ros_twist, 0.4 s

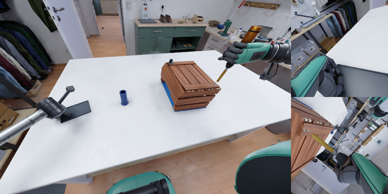R 517 -468 1072, 96 27 -12, -28 95 -14, 0, tips 34 64 102, 20 39 66, 6 37 66, -9 34 62, -22 32 59. L 556 322 759, 22 -6 -97, -51 -86 -6, 1, tips 17 -36 106, 18 -59 108, 7 -43 74, -10 -40 66, -21 -39 60. Base. Head -14 37. Camera 162 -21 1244, 65 -19 -74, -23 -97 4

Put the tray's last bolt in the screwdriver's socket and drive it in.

right_twist: {linear: {x: 0.000, y: 0.000, z: 0.000}, angular: {x: 0.00, y: 0.00, z: 0.00}}
right_gripper: {position: 0.000}
right_thumb: {thumb_x: 0.000, thumb_y: 0.000, thumb_z: 0.000}
right_index: {index_x: 0.000, index_y: 0.000, index_z: 0.000}
right_middle: {middle_x: -0.002, middle_y: 0.002, middle_z: 0.002}
right_ring: {ring_x: -0.002, ring_y: 0.000, ring_z: -0.002}
right_little: {little_x: 0.000, little_y: 0.000, little_z: 0.000}
left_twist: {linear: {x: -0.002, y: -0.001, z: -0.004}, angular: {x: 0.00, y: 0.00, z: 0.00}}
left_gripper: {position: 0.002}
left_thumb: {thumb_x: -0.001, thumb_y: 0.001, thumb_z: 0.003}
left_index: {index_x: 0.000, index_y: 0.004, index_z: 0.000}
left_middle: {middle_x: 0.000, middle_y: 0.000, middle_z: 0.000}
left_ring: {ring_x: 0.000, ring_y: 0.000, ring_z: 0.000}
left_little: {little_x: 0.000, little_y: 0.000, little_z: 0.000}
cmd_vel: {linear: {x: 0.000, y: 0.000}, angular: {z: 0.000}}
head: {pan: 0.00, tilt: 0.00}
